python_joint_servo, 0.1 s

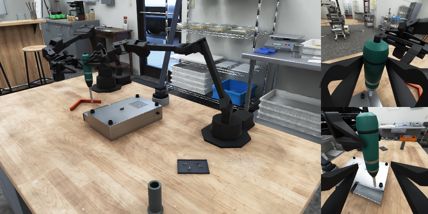R joints 23 21 80 73 83 81, 420 -111 272, -30 90 -31, 95 32 1, 62. L joints 69 24 67 -64 43 -109, 398 -71 308, 83 -46 -31, -49 -87 0, 37. Camera 943 953 587, -64 -65 -41, -71 71 -2
right.servo_j([0.395, 0.358, 1.388, 1.268, 1.448, 1.416])
right.gripper.move(0.062)
left.servo_j([1.209, 0.422, 1.168, -1.117, 0.748, -1.898])
left.gripper.move(0.037)

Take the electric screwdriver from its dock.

right.servo_j([0.396, 0.358, 1.388, 1.268, 1.447, 1.416])
right.gripper.move(0.054)
left.gripper.move(0.027)
